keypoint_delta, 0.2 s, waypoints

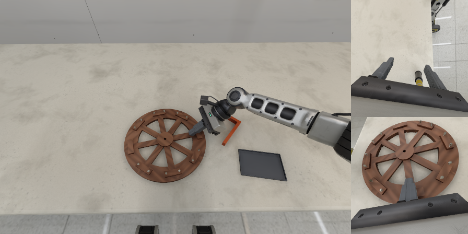R 65 521 320, -66 74 -15, -23 0 97, 0. L -623 292 176, 35 93 10, -26 20 -95, 81. Base. Head 0 53. Camera 547, 0 80 60, 100 0 0

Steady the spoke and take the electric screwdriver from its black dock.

R499507498502502500502502500 L470482496460504497475518484 B500500500 E500500
